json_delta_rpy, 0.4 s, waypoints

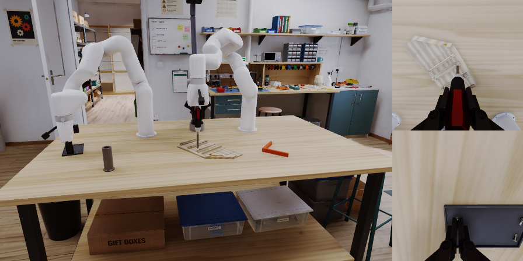R 308 -702 788, -1 2 -100, -98 -19 0, 3. L 393 -67 960, 1 1 -100, 0 -100 -1, 28. Camera 1562 -283 1245, -94 17 -30, 17 98 0

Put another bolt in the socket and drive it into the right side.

{"right": {"position": {"x": 0.2, "y": 1.9, "z": 9.7}, "rotation": {"roll": 0.1, "pitch": 0.0, "yaw": 0.3}, "grip": 0.04}, "left": {"position": {"x": 0.1, "y": 0.0, "z": -4.9}, "rotation": {"roll": -0.1, "pitch": 0.0, "yaw": 0.0}, "grip": 0.00}}
